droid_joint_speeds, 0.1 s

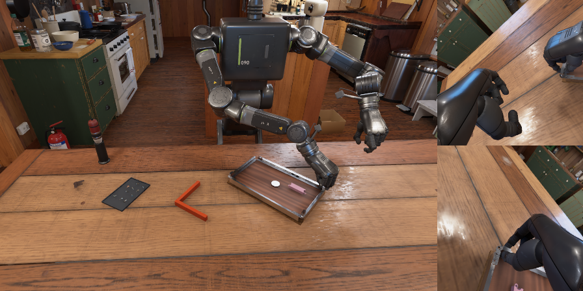R joints 58 -9 -74 53 37 -43 26, 537 197 48, 5 12 -99, 76 64 11, 0, tips 14 37 124, 16 55 126, 6 45 65, -10 42 57, -22 42 52. L joints 33 61 -33 113 46 -71 37, 475 329 162, 0 0 -100, -100 1 0, 19, tips 17 -23 106, 17 -71 107, 6 -44 74, -10 -40 66, -21 -39 59. Torso joints 321. Base. Camera 1195 -221 658, -84 5 -54, 6 100 0

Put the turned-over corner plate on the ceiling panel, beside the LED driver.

[0.00, 0.03, 0.00, 0.05, 0.02, -0.06, 0.00, 1.00, 0.000, 0.000, 0.000, 0.000, 0.000, 0.000, 0.000, 0.000, 0.000, 0.000, 0.000, 0.000, 0.000, 0.000, 0.000, 0.00, 0.00, 0.00, 0.00, 0.00, 0.00, 0.00, 0.80, 0.000, 0.000, 0.000, 0.000, 0.000, 0.000, 0.000, 0.000, 0.000, 0.000, 0.000, 0.000, 0.000, 0.000, 0.000, 0.000, 0.000, 0.000, 0.00]
